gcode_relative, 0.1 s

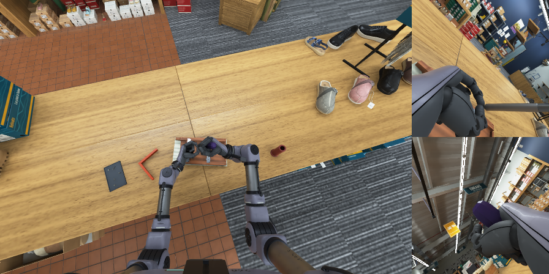R 370 36 1063, -53 83 19, 79 39 48, 0, tips 35 64 103, 21 39 66, 5 38 66, -11 34 62, -26 31 59. L 457 35 874, 34 -93 -13, -92 -36 18, 0, tips 16 -40 108, 21 -50 109, 5 -44 67, -12 -42 59, -27 -39 54. Base. Head 0 69. Camera 216 0 1645, 36 0 -93, 0 -100 0

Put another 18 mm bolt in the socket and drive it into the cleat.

T2 G91 G1 X0.4 Y0.0 Z0.3 A0.0 B0.0 C-0.3 S0.0
